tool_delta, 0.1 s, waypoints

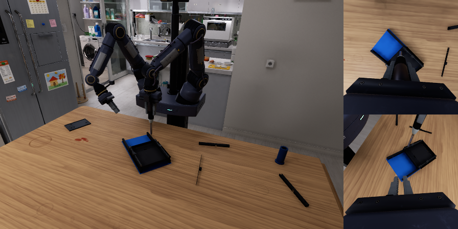R -313 533 1070, 61 76 -22, -4 -24 -97, 13. L -102 492 980, 0 100 1, 93 0 -38, 32. Base. Camera 723, 1 46 89, 100 -3 0

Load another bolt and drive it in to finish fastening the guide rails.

R510488448525458476500 L501507512500500500468 B501499500
